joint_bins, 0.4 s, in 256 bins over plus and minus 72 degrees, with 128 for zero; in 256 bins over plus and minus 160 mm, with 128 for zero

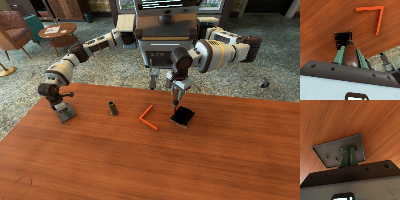R joints 98 68 -72 64 -96 83 -140, 521 -605 16, 0 0 -100, 70 71 0, 3. L joints 134 23 -91 96 -78 93 26, 502 73 202, 0 0 -100, -73 -69 0, 34. Torso joints 347. Base. Camera 997 17 717, -66 -11 -74, -10 99 -5

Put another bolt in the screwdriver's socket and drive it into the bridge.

128 128 128 128 128 128 128 0 127 129 129 129 127 128 114 0 128 128 128 128
